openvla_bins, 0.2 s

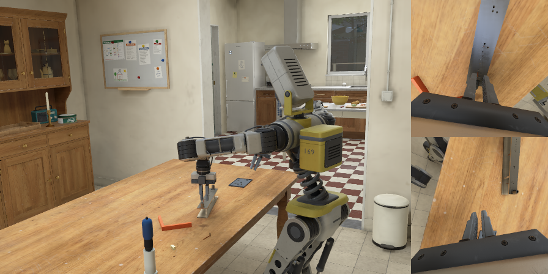R 253 161 2076, -38 92 4, -92 -38 -10, 10. L -5 285 1850, 4 99 16, 98 0 -22, 14. Base. Camera 1481, -4 -98 -19

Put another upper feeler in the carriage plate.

128 128 128 128 128 128 24 129 132 129 128 128 128 1 128 128 128
